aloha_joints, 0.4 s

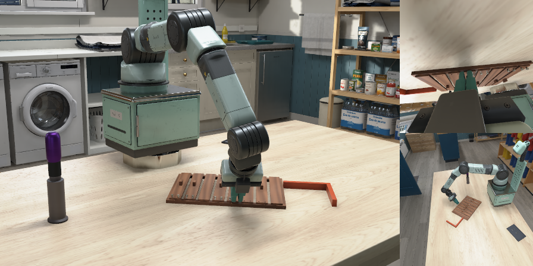R joints 13 74 7 67 8 72 21, 476 -47 795, -50 33 -80, -56 -83 1, 6. Camera 1345 -839 1243, -77 59 -24, 61 79 1
[0.224, 1.298, 0.130, 1.174, 0.141, 1.260, 0.366, 0.06]

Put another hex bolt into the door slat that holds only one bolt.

[0.222, 1.303, 0.130, 1.173, 0.140, 1.257, 0.364, 0.00]
